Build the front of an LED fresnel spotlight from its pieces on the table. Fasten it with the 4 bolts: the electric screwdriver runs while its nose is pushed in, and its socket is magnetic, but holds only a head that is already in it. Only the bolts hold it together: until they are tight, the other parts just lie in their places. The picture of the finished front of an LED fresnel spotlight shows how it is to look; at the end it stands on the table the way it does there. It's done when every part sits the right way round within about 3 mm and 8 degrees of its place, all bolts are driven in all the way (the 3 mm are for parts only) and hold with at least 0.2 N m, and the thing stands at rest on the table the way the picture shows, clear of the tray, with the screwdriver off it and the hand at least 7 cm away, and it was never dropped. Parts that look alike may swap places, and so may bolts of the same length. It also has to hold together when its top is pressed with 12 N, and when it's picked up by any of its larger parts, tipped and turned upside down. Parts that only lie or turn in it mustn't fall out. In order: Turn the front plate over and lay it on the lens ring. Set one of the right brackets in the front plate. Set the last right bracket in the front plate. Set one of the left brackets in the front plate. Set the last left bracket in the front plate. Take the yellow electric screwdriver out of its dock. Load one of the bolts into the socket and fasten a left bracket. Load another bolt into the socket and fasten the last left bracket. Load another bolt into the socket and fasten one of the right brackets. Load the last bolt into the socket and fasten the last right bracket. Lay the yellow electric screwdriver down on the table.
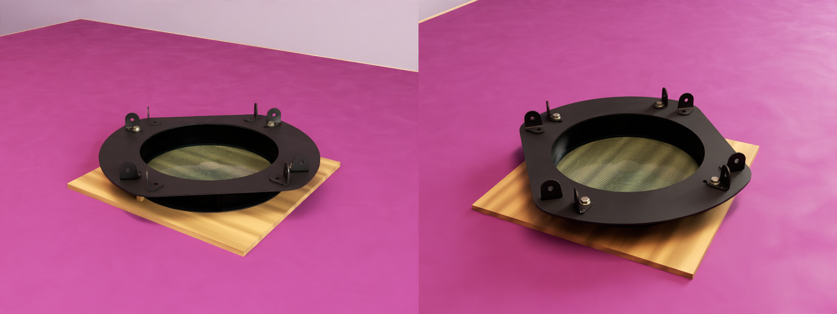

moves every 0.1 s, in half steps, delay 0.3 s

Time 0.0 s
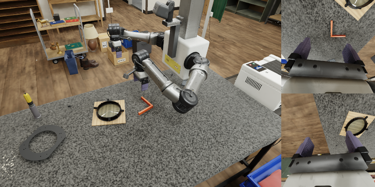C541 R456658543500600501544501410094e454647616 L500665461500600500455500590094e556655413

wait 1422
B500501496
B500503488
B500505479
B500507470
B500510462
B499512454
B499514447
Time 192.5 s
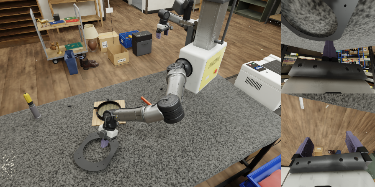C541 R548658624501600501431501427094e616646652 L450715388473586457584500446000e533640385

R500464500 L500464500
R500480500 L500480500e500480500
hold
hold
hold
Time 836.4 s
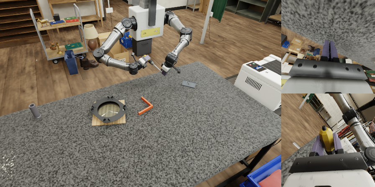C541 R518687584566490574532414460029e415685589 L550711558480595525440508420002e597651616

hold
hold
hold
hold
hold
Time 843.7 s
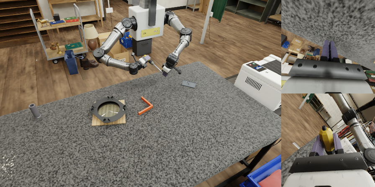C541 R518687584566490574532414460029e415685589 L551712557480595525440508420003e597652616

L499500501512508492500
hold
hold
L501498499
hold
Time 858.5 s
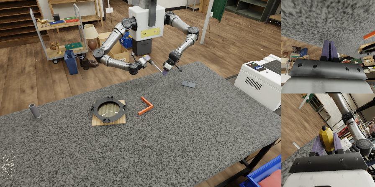C541 R518687584566490574532414460029e415685589 L550711558463593500455482413003e614652623

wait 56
L500498500
hold
L499498501
L499498501503502497500
L497496503510508493500
L497498503514510492500
L497500500516510491500
L497500500514510489500
L497500500514512489500
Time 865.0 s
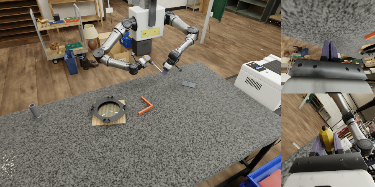C541 R518687584566490574532414460029e415685589 L550711559465594503452486413003e612651622

L499498499514512489500
L499498499516510491500
L500500500516510491500
L499500501516510491500
L499500501514512489500
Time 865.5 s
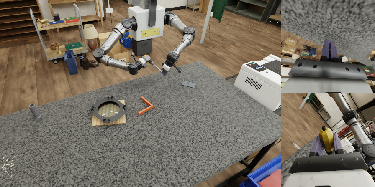C541 R518687584566490574532414460029e415685589 L550711558475595519444502417003e603651618

L500502500514512489500
L501502499514510489500
L501504499514510489500
L501502499510508493500
L500502500504504496500
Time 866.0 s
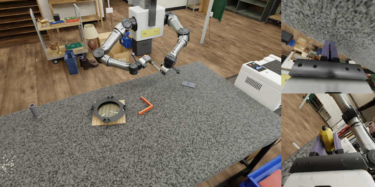C541 R518687584566490574532414460029e415685589 L549711559486593534437518425003e591652615

L503500500
hold
L501500499
hold
hold
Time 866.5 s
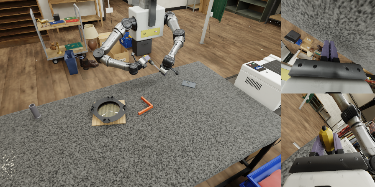C541 R518688584566490574532414460029e415685589 L549711559493591541434527430003e583653614

hold
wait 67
L501500499500500500514
L501502499500500500507
hold
hold
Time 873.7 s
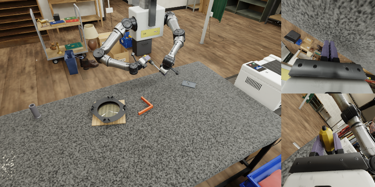C541 R518687584566490574532414460029e415685589 L549711558493591541434527430003e583653614

hold
L504492493
L512480480
L529466472499498499500
L549458473497494497503
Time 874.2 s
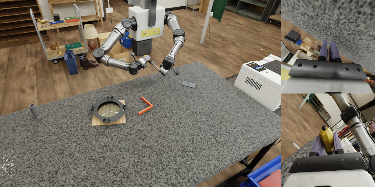C541 R518687584566490574532414460029e415685589 L550711558493591541434527429009e583653614

R486494477506506500500 L574464488496488496503
R463486444513516502500 L592476512494482494503e611464516
R444480421517524503500 L600486529493480493497
R436476412518526502500 L600486535493478493500
R436476412520526501500 L598490536495476491500e614470541
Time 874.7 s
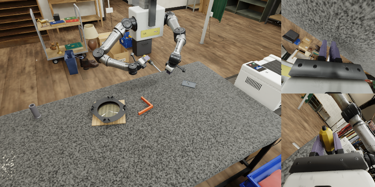C541 R516687581568488572531415457029e414685589 L562703554492592539439527425012e584650614

R437474414521526502500 L602486538495476491504
R437474411521526502500 L604488537493478493500
R434478411520526503500 L601492534493478493500e585478552
R434476408520526503500 L593494531495476491500
R436478406521526502500 L586496526495476491500
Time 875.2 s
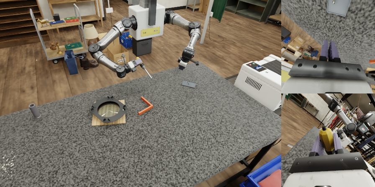C541 R500681559583480552521425437029e406676593 L588700563492595531458525413006e615641623

R436478406520526501500 L577500520492476491500
R437480411520528501500 L570506516492474491500
R436480412521528502500 L559514510492474491500
R434484413521528502500 L547520505493474490500e521498522
R434486416520528503500e496486493 L534526498492472488500
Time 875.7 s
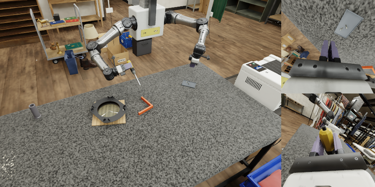C541 R483675535593475527506438421029e402672594 L611699570493597523479521405006e633637636

R436488421520528503500 L521532491490470490500
R437488425523528503500 L505542482490470490500
R438492432524528502500 L488552473490470490500
R438492438521530502500 L475558468490468487500
R436494439521530502500 L470564465490466487500e464526468
